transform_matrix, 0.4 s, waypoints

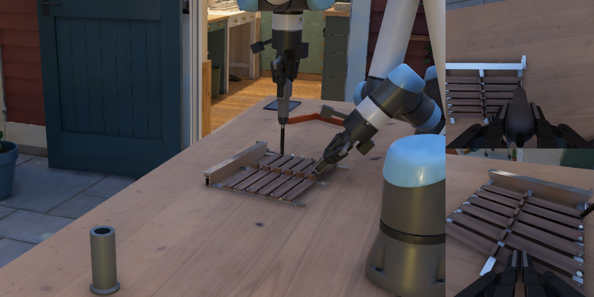R 308 1 39, 63 17 -76, 26 -97 -1, 6. L 441 -112 188, 0 1 -100, -14 -99 -1, 34. Camera 13 1418 513, 35 -89 -29, -93 -37 1
right matrix: 0.735 0.259 0.626 0.308 0.191 -0.966 0.175 0.001 0.650 -0.009 -0.760 0.039; gripper: 0.006
left matrix: 0.990 -0.143 -0.002 0.441 -0.143 -0.990 0.009 -0.112 -0.003 -0.008 -1.000 0.188; gripper: 0.034

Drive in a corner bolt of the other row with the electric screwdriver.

right matrix: 0.738 0.260 0.622 0.308 0.192 -0.966 0.175 0.001 0.647 -0.009 -0.763 0.036; gripper: 0.008
left matrix: 0.990 -0.143 -0.005 0.440 -0.143 -0.990 0.007 -0.112 -0.006 -0.006 -1.000 0.183; gripper: 0.024
